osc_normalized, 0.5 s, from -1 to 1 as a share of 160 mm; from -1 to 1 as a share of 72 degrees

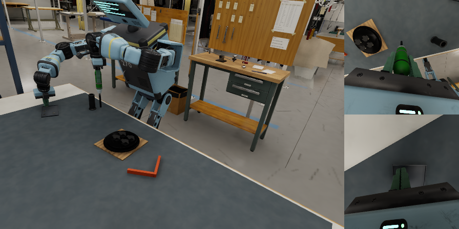R 556 -331 787, -7 -26 -96, -96 27 0, 2. L 441 82 1050, 0 0 -100, -51 -86 0, 33. Base. Camera 1126 1044 1466, -74 -49 -47, -59 80 10

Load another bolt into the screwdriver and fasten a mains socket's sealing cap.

[-0.145, 0.475, 0.161, 0.215, 0.042, 0.065, 1.00, 0.000, 0.000, 0.000, 0.000, 0.000, 0.000, 1.00, 0.000, 0.000, 0.000]
